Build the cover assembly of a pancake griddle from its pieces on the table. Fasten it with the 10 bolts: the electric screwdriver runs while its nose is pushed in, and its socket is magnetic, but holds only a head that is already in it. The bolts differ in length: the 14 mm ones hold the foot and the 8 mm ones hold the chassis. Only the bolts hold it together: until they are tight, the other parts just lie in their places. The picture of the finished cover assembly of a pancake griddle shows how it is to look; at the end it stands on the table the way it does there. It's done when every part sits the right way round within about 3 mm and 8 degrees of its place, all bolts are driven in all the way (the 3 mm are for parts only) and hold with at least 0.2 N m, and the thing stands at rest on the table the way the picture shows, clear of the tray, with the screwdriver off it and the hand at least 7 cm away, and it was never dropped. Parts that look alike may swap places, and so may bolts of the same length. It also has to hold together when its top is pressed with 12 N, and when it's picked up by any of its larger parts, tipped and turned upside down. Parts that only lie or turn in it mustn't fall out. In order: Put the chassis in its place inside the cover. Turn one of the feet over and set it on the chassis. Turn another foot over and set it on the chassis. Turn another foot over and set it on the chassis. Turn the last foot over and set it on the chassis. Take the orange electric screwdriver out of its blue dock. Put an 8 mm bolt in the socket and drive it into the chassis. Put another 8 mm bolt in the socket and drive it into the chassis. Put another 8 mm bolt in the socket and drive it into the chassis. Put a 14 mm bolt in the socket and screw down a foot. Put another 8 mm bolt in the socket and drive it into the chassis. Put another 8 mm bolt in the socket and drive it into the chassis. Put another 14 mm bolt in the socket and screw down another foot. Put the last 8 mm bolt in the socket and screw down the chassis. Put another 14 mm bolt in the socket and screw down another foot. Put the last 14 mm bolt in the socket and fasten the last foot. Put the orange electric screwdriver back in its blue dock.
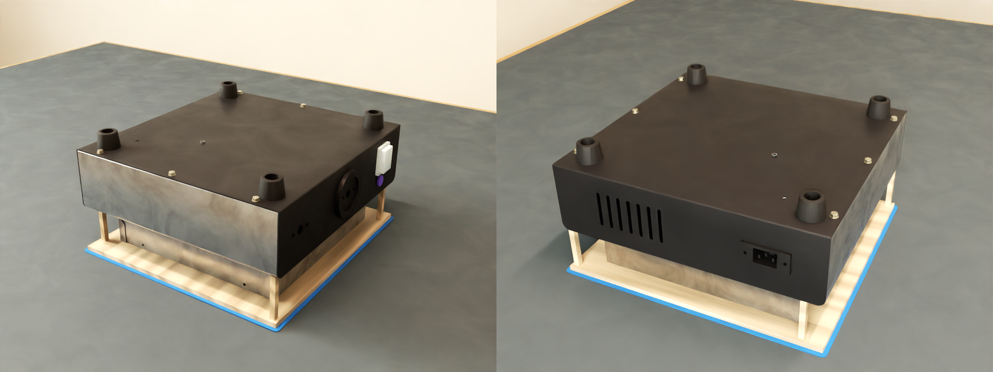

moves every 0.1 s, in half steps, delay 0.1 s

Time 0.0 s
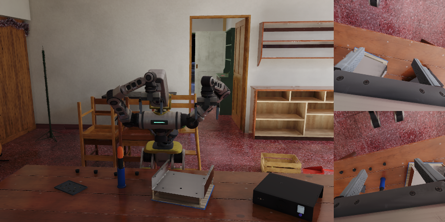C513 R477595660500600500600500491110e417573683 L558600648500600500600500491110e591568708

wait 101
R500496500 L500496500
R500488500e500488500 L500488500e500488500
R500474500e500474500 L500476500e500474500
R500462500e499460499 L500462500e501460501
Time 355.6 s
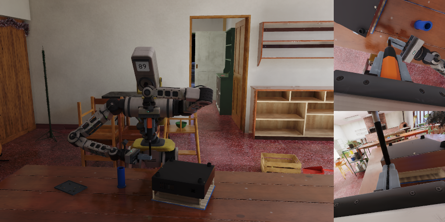C513 R479645612597501474474500403003e363632658 L477609612500600499400500507027e549559604

L503502500
L501506501
L501510501
L501512501
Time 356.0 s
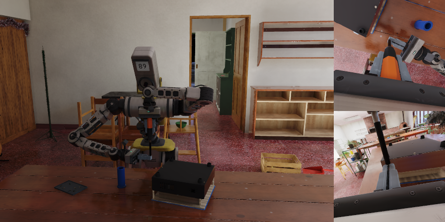C513 R479645612597501474474500403003e363632659 L478609612500600500400500507027e549559604

L501514501
hold
hold
L500504500
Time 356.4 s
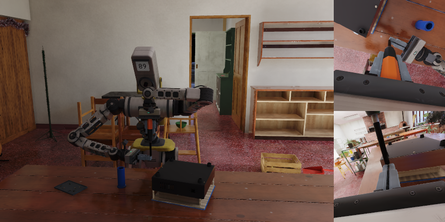C513 R479646612597502474474500403003e363632658 L478611612501600499400501507027e549559604

L500502500
L500498500
L500496503
R500500500500500500500 L500500500
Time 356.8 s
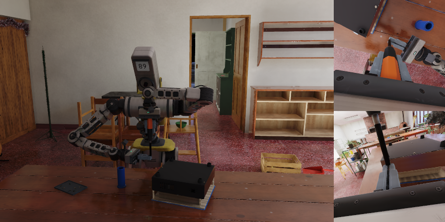C513 R479645612597501474474500403003e363632659 L478610612500600499400500507027e549559604

hold
hold
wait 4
L503500500
hold
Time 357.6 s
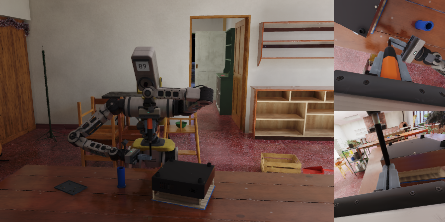C513 R479645612597501474474500403003e363632658 L478610612500600500400500507027e549559604

hold
hold
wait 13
R500498500500500500514
R500498500500500500505
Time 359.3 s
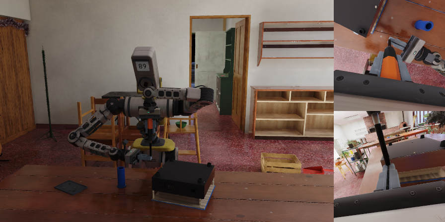C513 R479645612597501474474500403003e363632658 L478610612500600500400500507027e550559604

R499502501500500500497 L499498501
R499502501500500500503 L499496501
hold
hold
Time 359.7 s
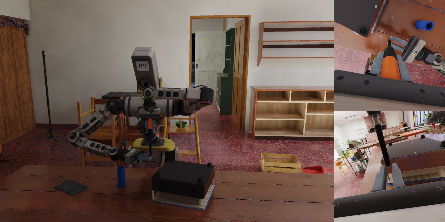C513 R479645612597501474474500403013e363632659 L478610613501600500400501507027e549559604

L500496500
L500490500
L503482500
R500500500500500500504 L516472496
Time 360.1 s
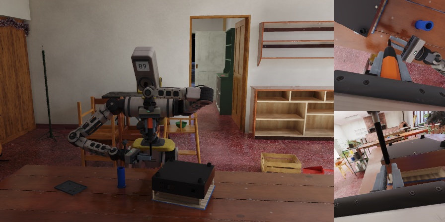C513 R479645612597501474474500403013e363632658 L478609612500600500400501507027e549559604

R496502501 L531466492
R479502504500500500497 L557470486
R459500507501500501500 L576480481
R433498507507500507500 L592494471
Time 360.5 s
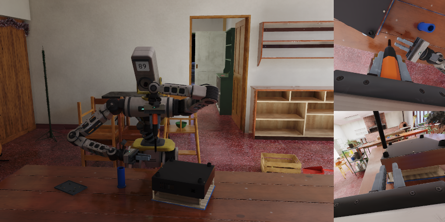C513 R476645612597501474474500403014e361631660 L487603610500600500400500507027e556558607

R411500504515502516500 L599502467
R398506497525502526500 L601500468
R395512491534504534497 L599496472
R395516483535506538509e465394518 L598498474
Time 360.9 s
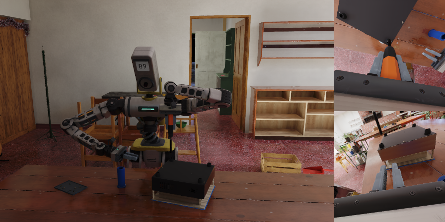C513 R457646613595519474472510404011e350615665 L508603603500600500400500507027e575565616

R395518480537508540500 L596500472
R395526480538512541497 L596500469
R395530480537516543500 L598498468e545522554
R395532480535516544500 L599496469
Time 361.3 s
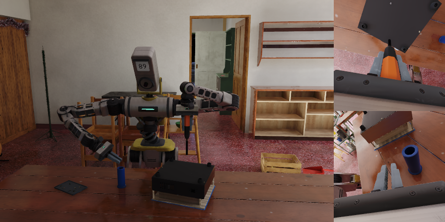C513 R434650609583551477460525412010e345596670 L529603597500600500400500507027e588572627

R394530481535518544497 L598498471
R390530485532520544500 L591504472
R387530488529522544505 L581510474
R387530485528522545500 L562518478
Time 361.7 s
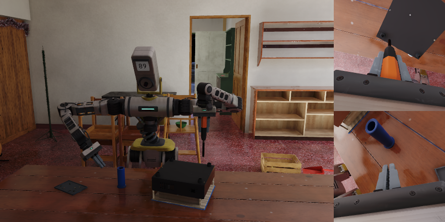C513 R412657606559579483440529426004e344591674 L549604591500600500400500507027e595576638

R387532482525524545500 L545526483
R390534482522524545500 L530524490
R391536484522524545500 L518516496
R397540484518524544500 L507506499
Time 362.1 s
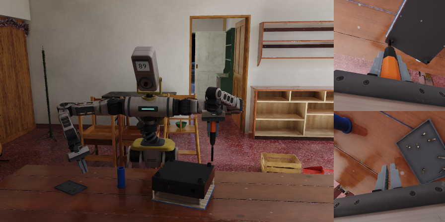C513 R391662603532594490422521441007e344591671 L558608588500600500400500507027e598580642

R404540485514522540500
R429532491510516530500
R456522496508510520500
R480512497504504510500 L500498500
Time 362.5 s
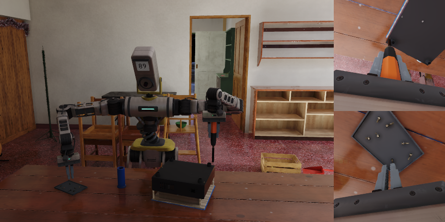C513 R370670600503600499410502457007e345593666 L559609588501600500400501507027e598580643

hold
hold
R501500501
hold
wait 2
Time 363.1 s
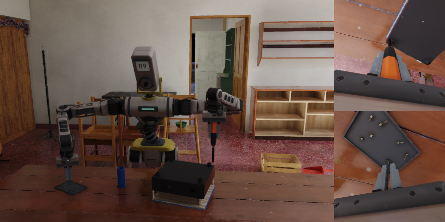C513 R368671600500600500409500458007e346593664 L559609588501600500400501507027e598580643

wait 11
R500502500500502500500 L500500500
R499506501500504500500 L499506499
R500510503499506501500 L499512496
R500514503499506501500 L499516499
R500516503500504500500 L500516500
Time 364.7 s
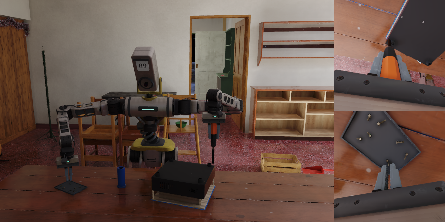C513 R368673600500600499408500461007e346594664 L559611588501600500400501507027e598580643

R499516501 L500514500
R501514501500502500500 L500510500
R503514503 L499506499
R503512503 L500502497
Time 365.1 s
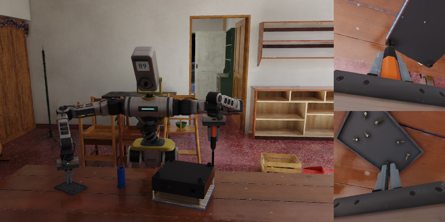C513 R368676601500600500407500463007e346594664 L559614588500600500400500507027e598581644

L500498497
R500504500500500500493 L501496499
L503496503
L501498504
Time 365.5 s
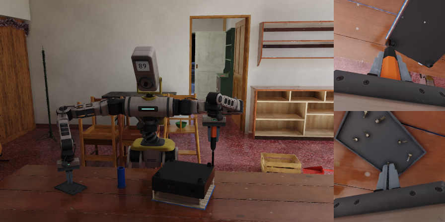C513 R369677601500600499407500462002e346595664 L559614587500600500400500507027e598581643

L497500506
L494500503
L493500501
L494500497503500500500
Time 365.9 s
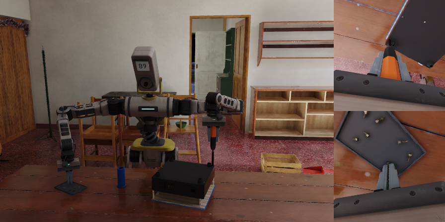C513 R369677601500600500407500463002e346595664 L559614588501600499400501507027e599581644

L496500496
L499500496
hold
L500500500
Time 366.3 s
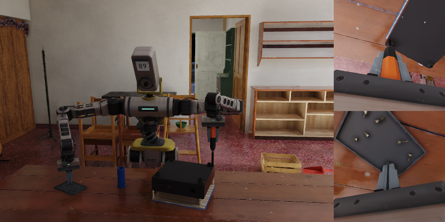C513 R369677601500600500407500463002e346595664 L558615587501600500400501507027e598581643

L501498501
L500498503
L500498503
hold
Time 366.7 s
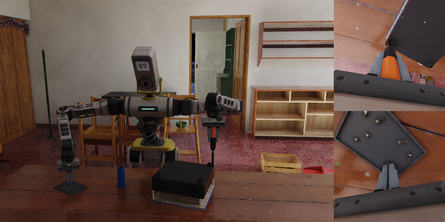C513 R369677601500600500407500463002e346595664 L559615588501600500400501507027e598581644

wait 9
R497498500 L499500501
R497492500 L499504501
R507480501500498497500 L499508501
R524466504497494492500 L499514501
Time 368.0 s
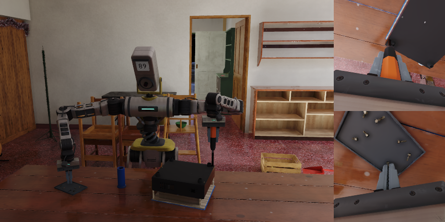C513 R368677601500600500407500463002e346595664 L558615588501600499400501507027e598582644

R547460507493488482500 L500516503
R571460509490482470500 L501514501
R590462509486476460500
R600464513482472456500
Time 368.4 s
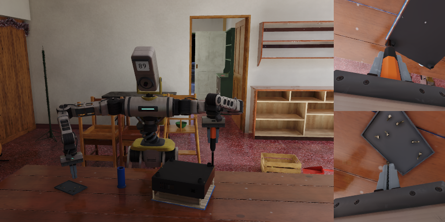C513 R376670602510599496410507457002e345593668 L558616588501600499400501507027e599582644

R605464515478472455500
R607464515476474453500
R607464515475474455500
R606464516471476456500
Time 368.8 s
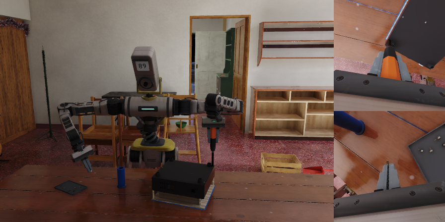C513 R400661605545588487429527435002e344591674 L558616588501600499400501507027e599582644

R603466519468478456500 L500510503
R602472520466478455500
R603474519466480455500
R607472517463484455500e503522475
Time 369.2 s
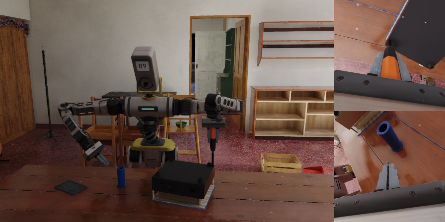C513 R422654609573565479451529418002e344592676 L558616588501600499400501507027e599582644

R605470517461486457500
R600474516461488460500
R596478517462492462500
R592482516463494463500
